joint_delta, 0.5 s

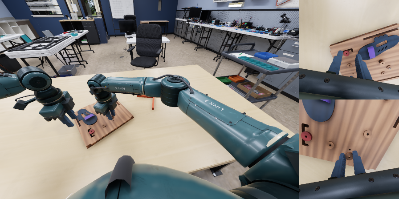R joints 84 -11 -93 53 -94 85 5, 492 113 63, 0 0 -100, 87 -50 0, 19. L joints 102 57 -104 108 95 -84 140, 442 261 132, 0 0 -100, 100 -1 0, 32. Torso joints 318. Base. Head -12 42. Camera 111 -17 493, 73 -16 -67, -21 -98 0

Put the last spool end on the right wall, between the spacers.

R488496493490492486496481 L500501500500500500500500 B500500500
